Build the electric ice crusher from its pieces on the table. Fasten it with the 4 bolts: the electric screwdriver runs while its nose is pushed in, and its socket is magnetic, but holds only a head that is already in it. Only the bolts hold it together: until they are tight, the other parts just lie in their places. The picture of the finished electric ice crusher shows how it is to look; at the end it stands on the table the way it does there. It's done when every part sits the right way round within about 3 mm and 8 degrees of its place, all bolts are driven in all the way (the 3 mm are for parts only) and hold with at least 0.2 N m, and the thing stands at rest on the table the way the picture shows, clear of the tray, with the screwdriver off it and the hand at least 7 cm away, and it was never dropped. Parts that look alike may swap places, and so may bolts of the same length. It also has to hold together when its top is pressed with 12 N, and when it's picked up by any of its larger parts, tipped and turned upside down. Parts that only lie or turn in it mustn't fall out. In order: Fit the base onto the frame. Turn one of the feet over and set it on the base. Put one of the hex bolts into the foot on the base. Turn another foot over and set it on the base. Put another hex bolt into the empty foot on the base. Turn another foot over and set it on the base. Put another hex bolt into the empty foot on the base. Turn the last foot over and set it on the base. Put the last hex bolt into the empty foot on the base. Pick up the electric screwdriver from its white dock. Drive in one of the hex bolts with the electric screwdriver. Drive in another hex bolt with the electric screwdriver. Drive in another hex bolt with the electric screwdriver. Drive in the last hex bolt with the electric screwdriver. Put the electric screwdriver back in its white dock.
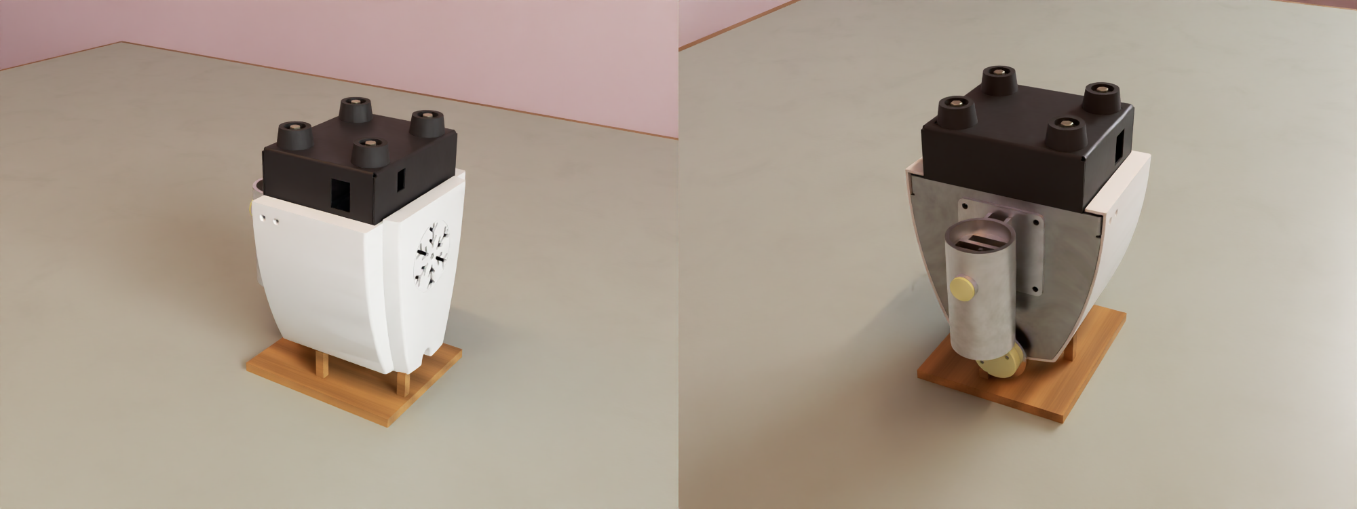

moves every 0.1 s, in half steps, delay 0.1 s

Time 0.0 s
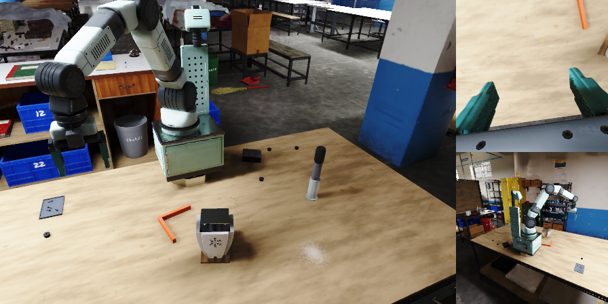C531 R411611412500600500593500538094e437526484

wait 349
Re484500506
Re470502510
Re463502512
Re466504511
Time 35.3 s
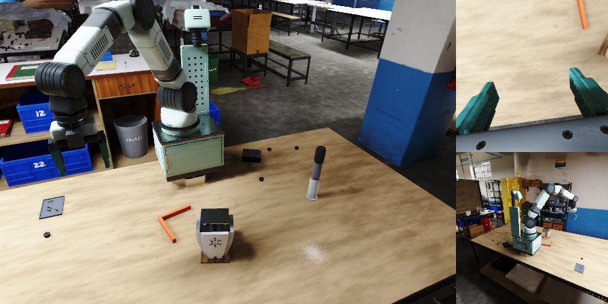C531 R411611412500600500593500538094e434526485

Re466506511
Re464506510
Re462508509
Re462510509
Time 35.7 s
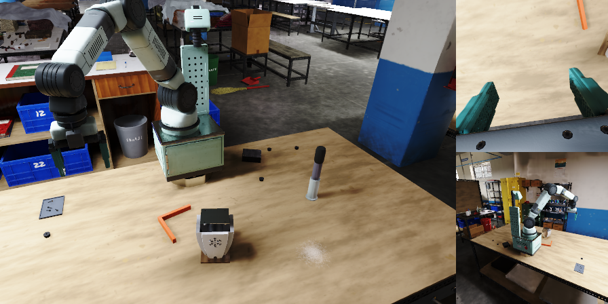C531 R411611412500600500593500538094e427527488

Re462512509
Re462512508
R500496500e469510507
R502484501
